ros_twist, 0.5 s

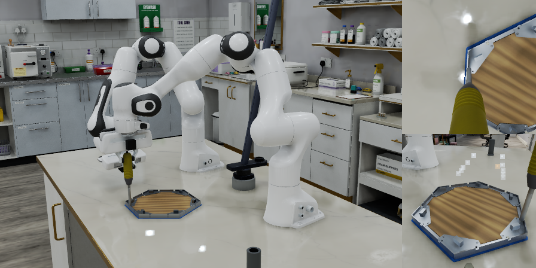R 429 -212 106, -20 94 -26, 98 21 0, 2. L 511 -19 201, 0 0 -100, -100 -7 0, 34. Camera 1062 1658 707, -45 -86 -23, -89 46 -2

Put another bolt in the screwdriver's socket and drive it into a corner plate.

right_twist: {linear: {x: 0.000, y: 0.000, z: 0.000}, angular: {x: 0.00, y: 0.00, z: 0.00}}
right_gripper: {position: 0.000}
left_twist: {linear: {x: 0.000, y: -0.005, z: 0.046}, angular: {x: 0.02, y: 0.00, z: 0.00}}
left_gripper: {position: 0.027}
